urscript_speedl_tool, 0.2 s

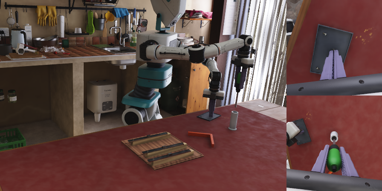R 570 436 1703, 0 100 0, 41 0 -91, 30. L 480 687 1887, 0 100 0, 94 0 -34, 2. Base. Camera 702, 2 29 96, 100 -5 0

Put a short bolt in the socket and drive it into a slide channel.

speedl(in_tool([0.000, 0.000, 0.000, 0.00, 0.00, 0.00]), a=5) # right
rq_move(214) # right
speedl(in_tool([-0.001, 0.000, -0.005, 0.00, 0.00, 0.00]), a=5) # left
rq_move(255) # left
set_base([0.000, 0.000, 0.00])
